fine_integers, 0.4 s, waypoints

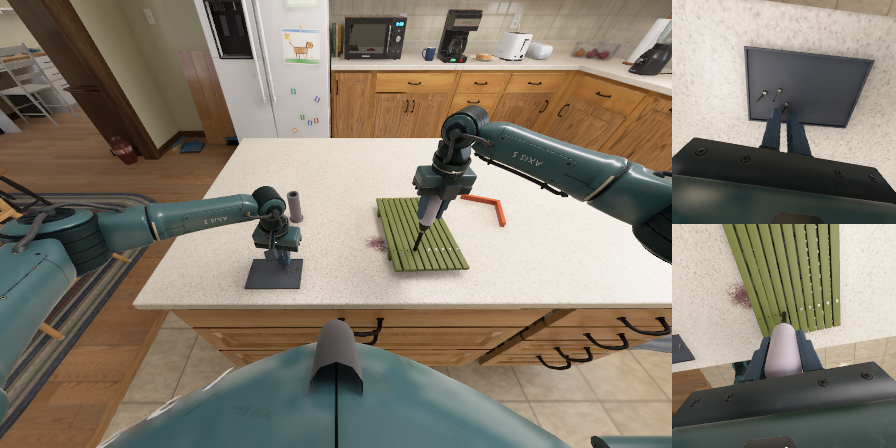R 516 -228 181, 2 0 -100, 3 -100 0, 33. L 490 149 26, 1 0 -100, 13 99 0, 10. Base. Head 0 45. Camera 110 0 549, 71 0 -71, 0 -100 0
51640,-22775,18139,-31408,-535,-241,3319,48978,14888,2595,2019,31298,4,1000,0,0,0,13,7839

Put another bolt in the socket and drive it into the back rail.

51654,-22786,17540,-31377,-534,-246,33,48955,14898,1313,1911,31313,-1,1000,7,5,2,-12,7839
